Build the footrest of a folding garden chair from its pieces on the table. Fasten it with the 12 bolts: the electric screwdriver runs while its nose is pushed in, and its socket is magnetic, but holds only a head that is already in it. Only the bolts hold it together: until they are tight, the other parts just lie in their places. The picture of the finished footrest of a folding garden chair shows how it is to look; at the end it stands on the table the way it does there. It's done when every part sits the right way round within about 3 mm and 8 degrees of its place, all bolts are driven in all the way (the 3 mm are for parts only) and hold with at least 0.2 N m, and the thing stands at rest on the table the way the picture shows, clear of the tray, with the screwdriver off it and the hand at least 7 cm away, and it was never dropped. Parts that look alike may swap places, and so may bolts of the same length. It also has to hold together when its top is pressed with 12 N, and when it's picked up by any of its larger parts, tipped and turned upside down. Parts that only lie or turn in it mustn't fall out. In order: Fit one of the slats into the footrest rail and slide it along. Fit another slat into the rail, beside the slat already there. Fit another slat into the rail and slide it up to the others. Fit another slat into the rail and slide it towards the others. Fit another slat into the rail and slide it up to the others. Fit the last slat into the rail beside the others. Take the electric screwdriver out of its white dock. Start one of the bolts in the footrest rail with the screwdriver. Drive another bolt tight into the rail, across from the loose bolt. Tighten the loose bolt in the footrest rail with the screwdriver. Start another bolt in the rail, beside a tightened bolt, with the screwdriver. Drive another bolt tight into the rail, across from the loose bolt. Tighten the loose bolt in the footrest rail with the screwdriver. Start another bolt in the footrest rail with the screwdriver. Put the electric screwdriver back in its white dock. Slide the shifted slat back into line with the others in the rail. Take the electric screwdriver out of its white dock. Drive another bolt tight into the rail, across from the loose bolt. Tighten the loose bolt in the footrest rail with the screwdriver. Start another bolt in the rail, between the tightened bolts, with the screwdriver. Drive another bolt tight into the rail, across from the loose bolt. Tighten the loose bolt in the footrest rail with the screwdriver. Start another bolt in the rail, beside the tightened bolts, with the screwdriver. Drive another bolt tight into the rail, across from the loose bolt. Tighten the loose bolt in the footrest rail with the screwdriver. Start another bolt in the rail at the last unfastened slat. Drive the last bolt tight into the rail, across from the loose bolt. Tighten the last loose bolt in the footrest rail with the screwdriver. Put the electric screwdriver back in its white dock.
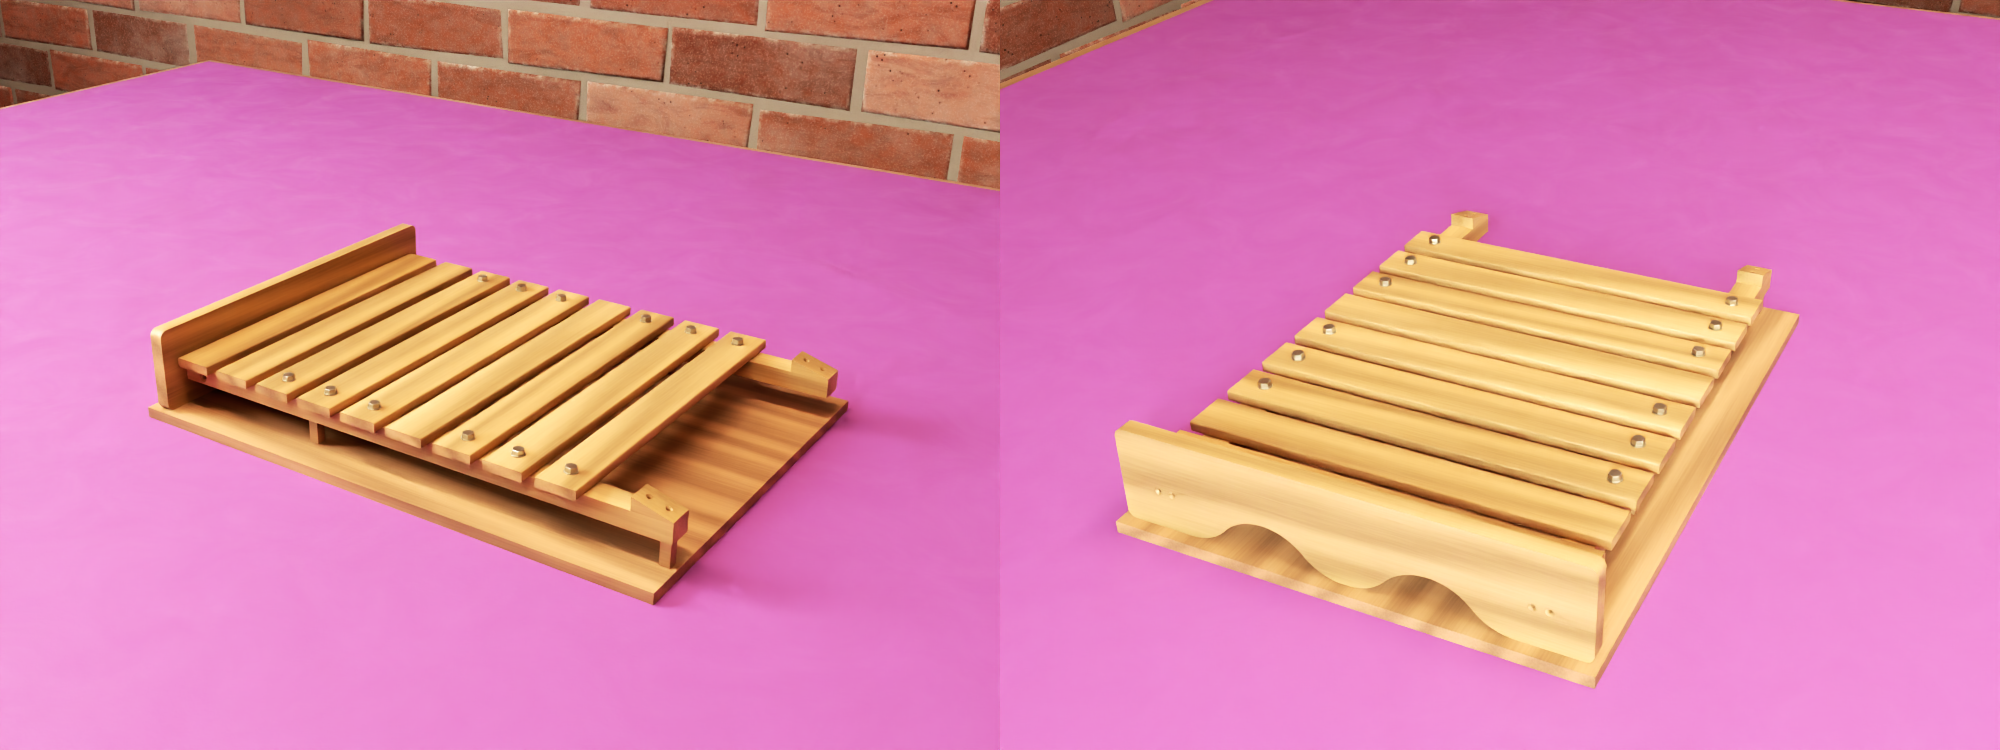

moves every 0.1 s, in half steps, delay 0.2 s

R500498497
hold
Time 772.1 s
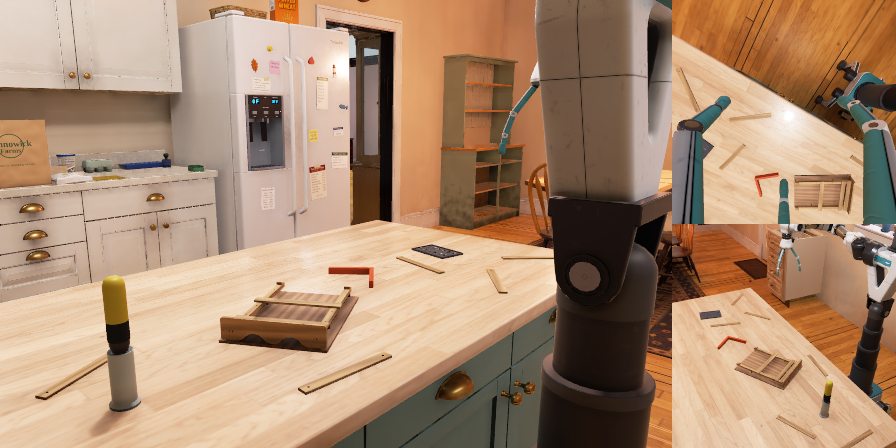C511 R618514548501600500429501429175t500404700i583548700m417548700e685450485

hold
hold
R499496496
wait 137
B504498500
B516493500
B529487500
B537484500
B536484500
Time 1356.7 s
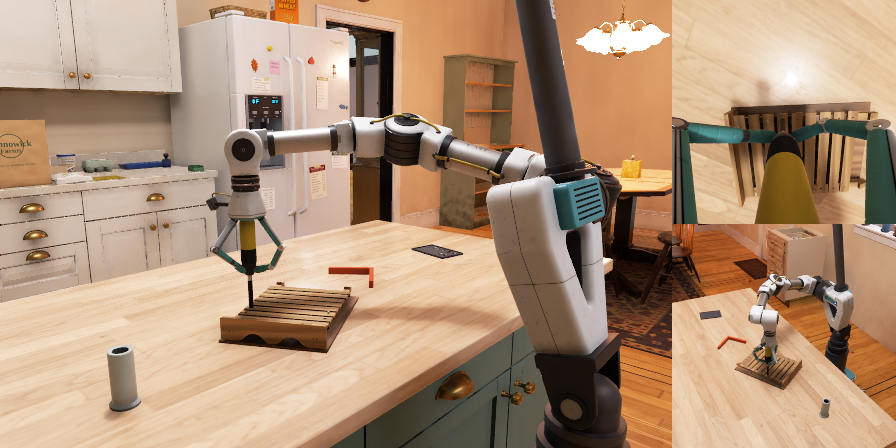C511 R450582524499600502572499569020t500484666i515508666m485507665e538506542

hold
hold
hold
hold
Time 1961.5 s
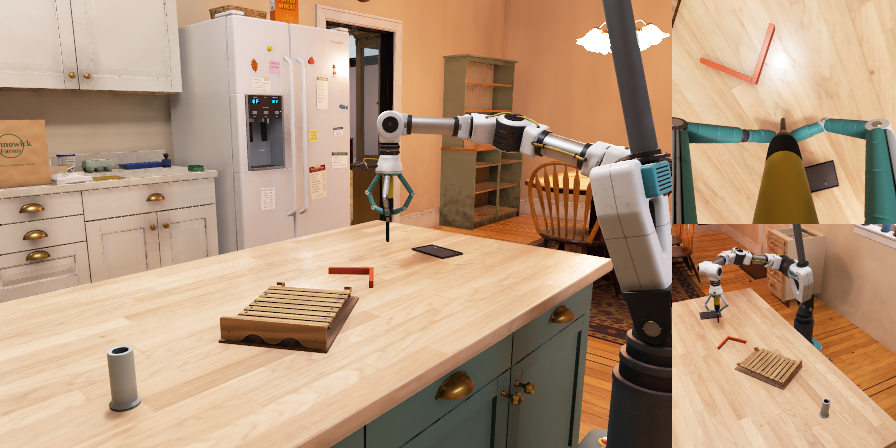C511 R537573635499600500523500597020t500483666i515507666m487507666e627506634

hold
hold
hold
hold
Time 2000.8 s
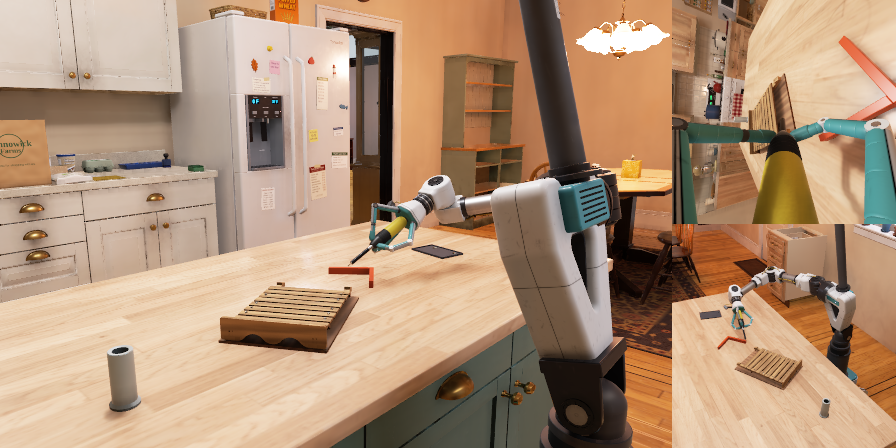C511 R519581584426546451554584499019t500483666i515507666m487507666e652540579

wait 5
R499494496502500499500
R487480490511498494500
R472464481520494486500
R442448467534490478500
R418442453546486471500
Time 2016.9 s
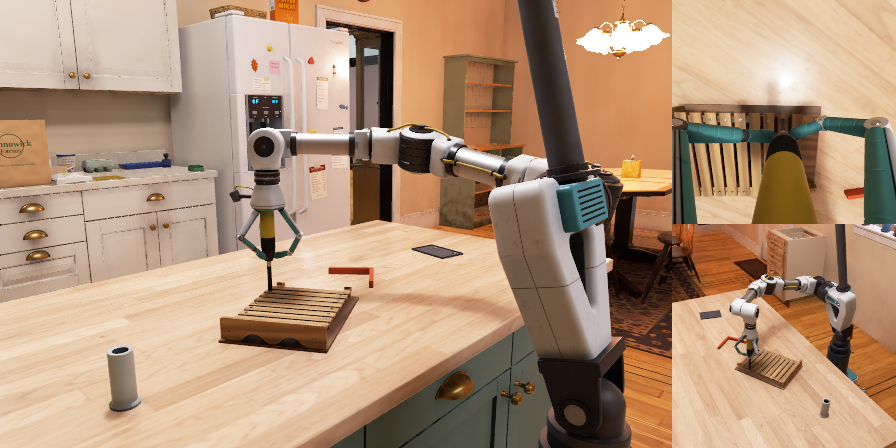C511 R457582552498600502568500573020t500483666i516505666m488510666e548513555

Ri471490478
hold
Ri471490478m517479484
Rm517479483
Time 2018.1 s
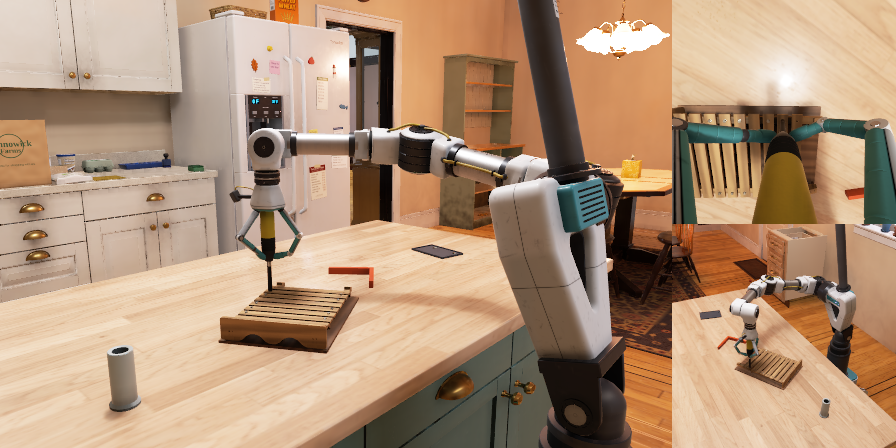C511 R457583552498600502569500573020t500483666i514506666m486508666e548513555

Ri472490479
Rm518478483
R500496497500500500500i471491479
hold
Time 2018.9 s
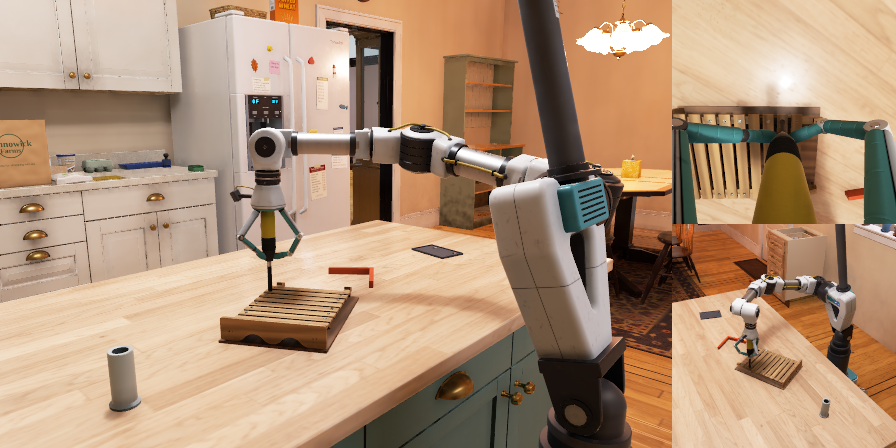C511 R457583552497600503569500573020t500483666i513507666m485507666e548512556

hold
R502498496
R502496496
hold
Rm520480482
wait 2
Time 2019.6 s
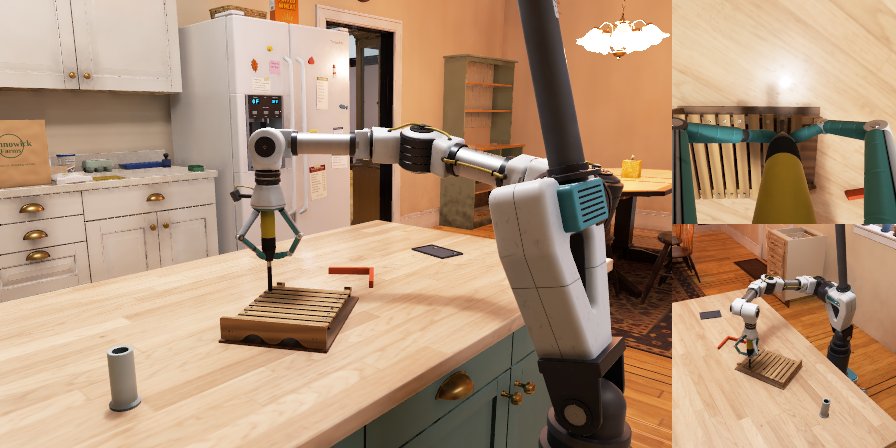C511 R457582552497600503569500573020t500483666i513508665m485507666e548512556

hold
hold
hold
hold
R504496499494500499500
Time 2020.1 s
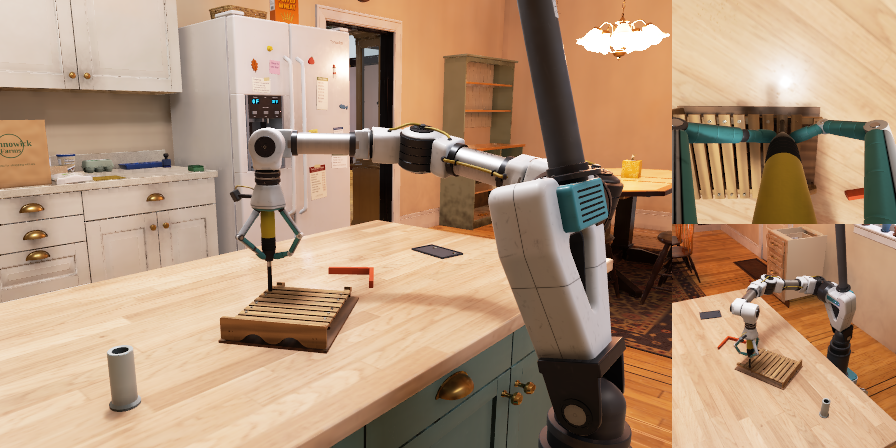C511 R457582552497600503569500573020t500483666i513508666m485507666e548512556

R504496505487500503500
R506498511480500504500i475488480
R506498513477500503500m521480482
R506498513475500505500
R504500515475500505500
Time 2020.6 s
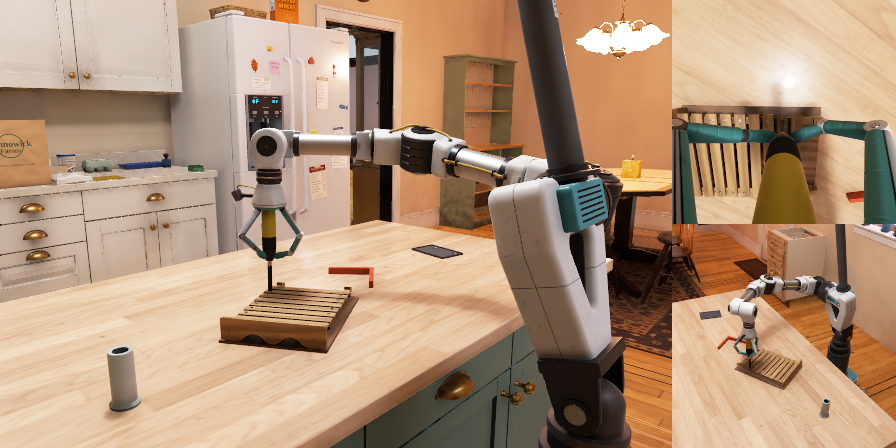C511 R457583553495600496569506573020t500483666i513507666m485507666e550515558

R507500515475500505500
R507500515475500505500
R507500515475500505500
R507502515475500505500
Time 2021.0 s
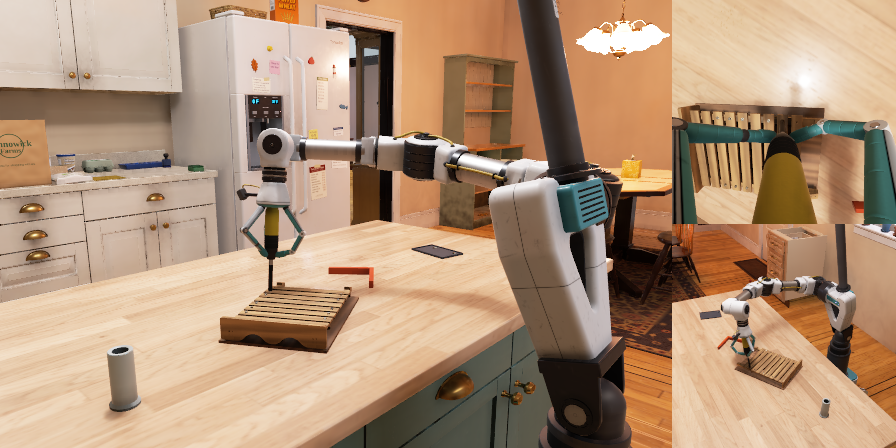C511 R458583555493599485568516571020t500483666i513507666m485507666e552518560

R506502513475500505500
R506502513474500503500
R507504512474500503500
R507504512475500505500
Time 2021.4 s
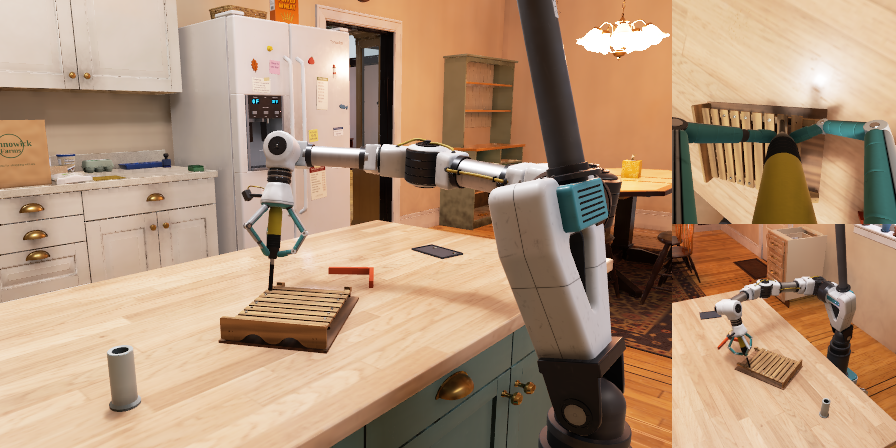C511 R458583557490595470567529568020t500483666i513507666m484507666e553524563

R508500509481500502500i476488480
R505496503
R506488498t500521486
R509480498t500522485m522481481
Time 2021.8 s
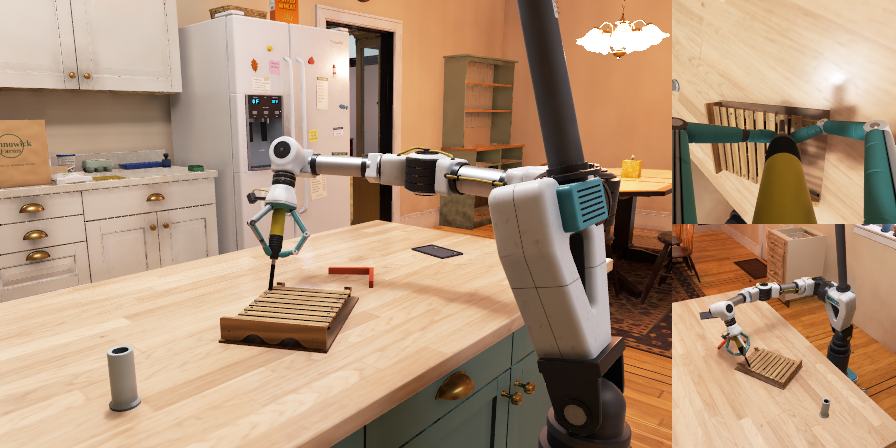C511 R459584559488590458567538564020t500483666i512507666m484507666e553527563

R514474499500500500500
R517472499
R516478500i477487481
R512486498
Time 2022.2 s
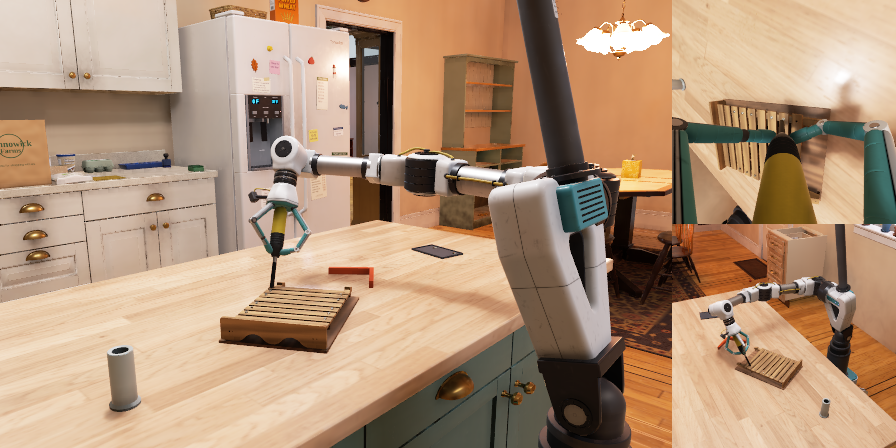C511 R460582559488589456567540563020t500483666i512508665m484506666e554527564

Rm523482481
hold
hold
hold
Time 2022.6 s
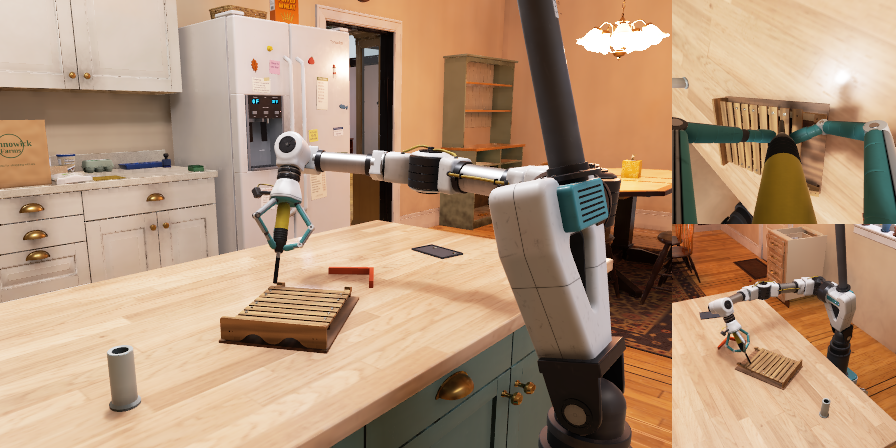C511 R461580559488589456567540563020t500483666i512508666m484506666e556526565

hold
hold
hold
Ri478487481
hold
Ri478486481m524483481
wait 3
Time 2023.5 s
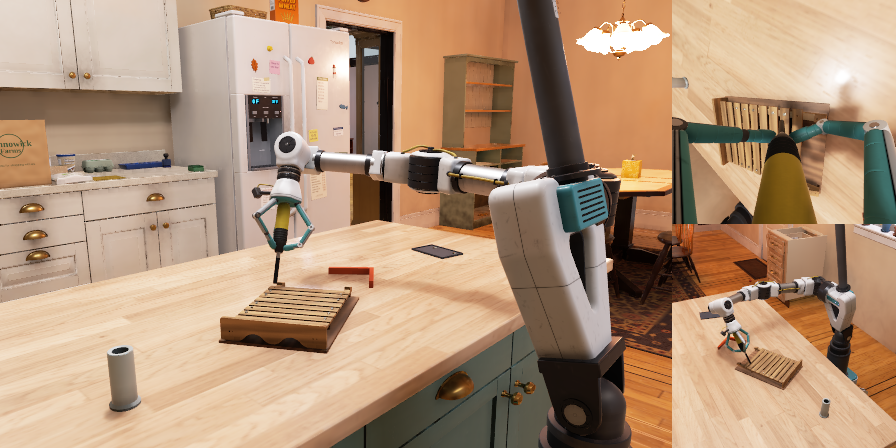C511 R462580559488589456567540563020t500483666i513507666m484507666e556526565

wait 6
R506490495504496502500
R516480487511488504500
R531466478519476508500m524483480
R556454465527462511500
R580452456534450514500
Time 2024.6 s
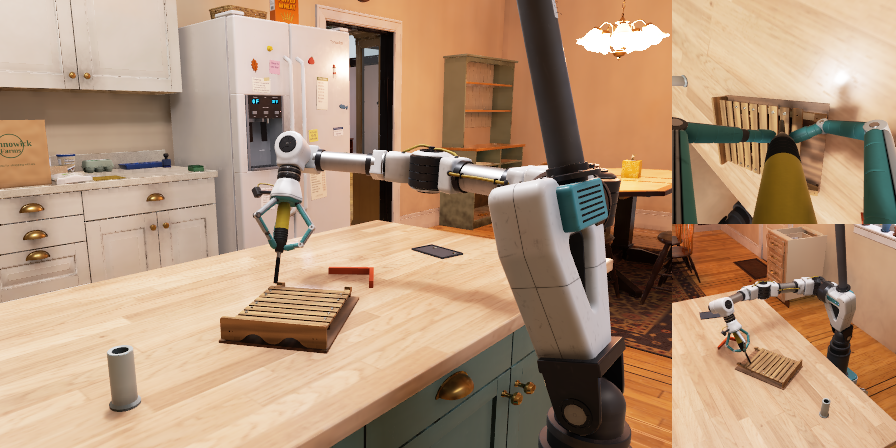C511 R462579559488590458565539565020t500483666i513507666m484507666e557525566

R602462448536444512500
R617474444536440509500
R621484440536438507500e585466534
R616494440537438504500i478486482
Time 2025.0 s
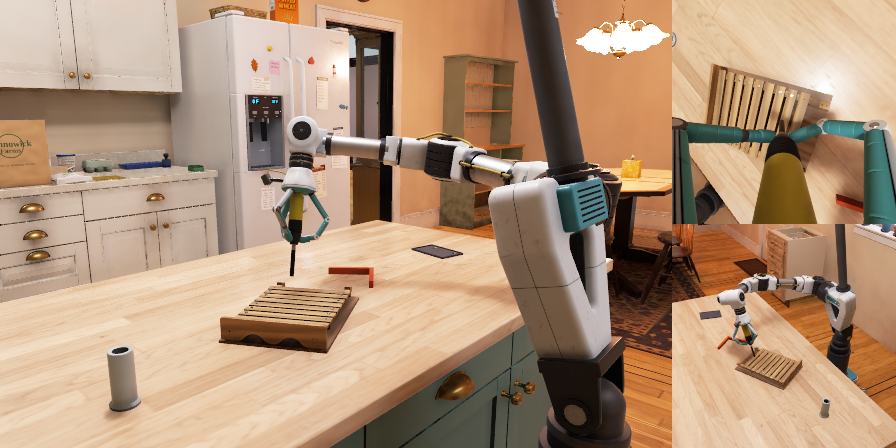C511 R476573553491596474540528588020t500483666i513507666m484507666e573517575

R600506442534438501500
R581518450530444496500
R555522463523456494500
R534516475516470495500
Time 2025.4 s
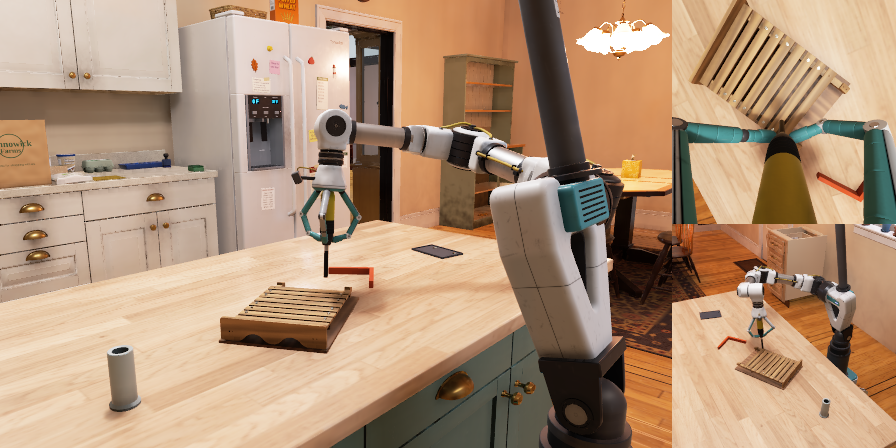C511 R495573545493599492505508600020t500483666i513507666m484507666e583512578

R517506486
hold
hold
hold
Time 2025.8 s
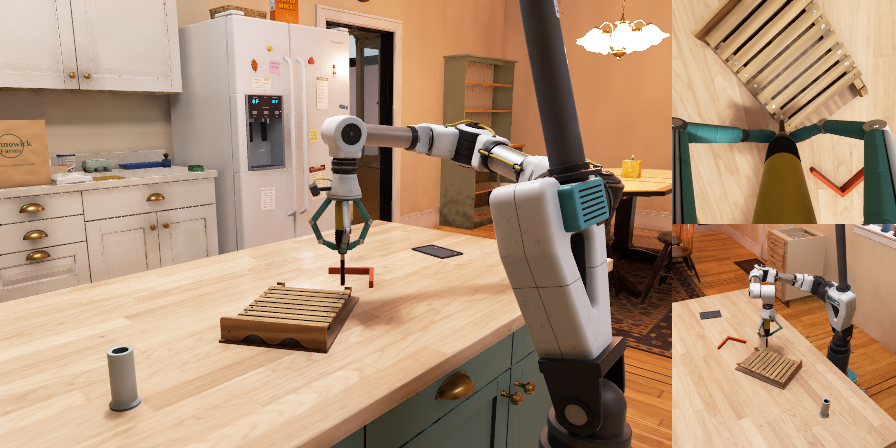C511 R501576542496600501488499599020t500483666i513507666m484507666e584512578

hold
hold
Ri479486482
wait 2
Rm524483480
hold
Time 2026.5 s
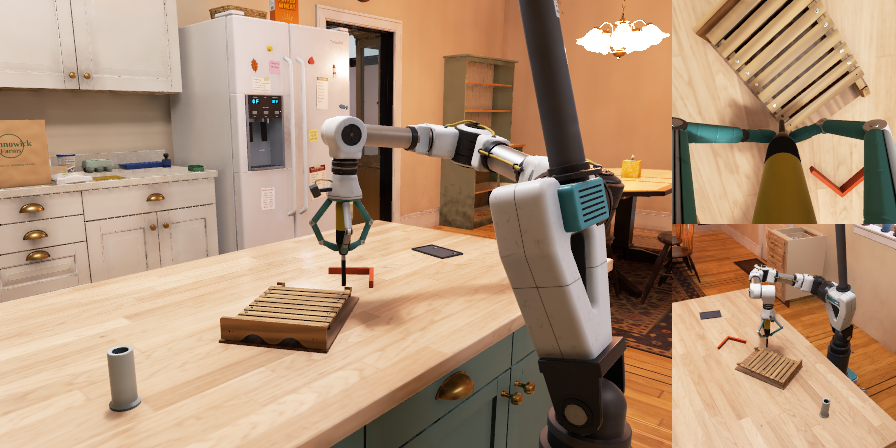C511 R501576542497600500488499599020t500483666i513507666m484507666e584512578

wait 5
Rm525483479
hold
R502498499498500504500
R506502501495500507500
R508506504492500512500
R509508505490500513500i479487483
R509508505490500513500
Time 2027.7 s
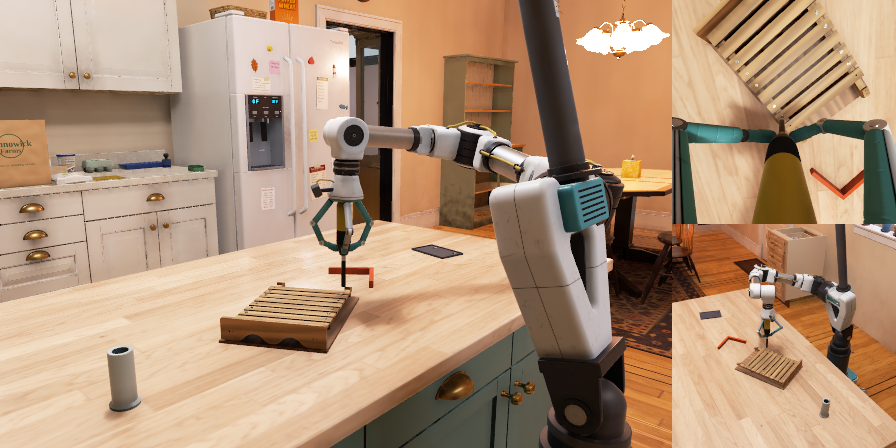C511 R502577542494600498488501599020t500483666i513507666m485507666e587513580

R508510507490500513500e547522516
R508508507490500513500t500523484
R507506505490500513500
R506506501492500509500t500522485
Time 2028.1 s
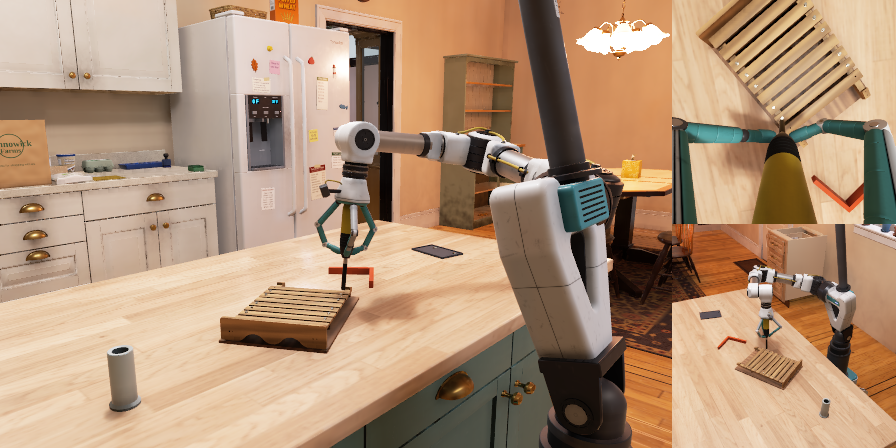C511 R502579543487599493488505599020t500483666i513507666m485507666e592516582

R502504499
R500502497
R500500497t500523484
hold
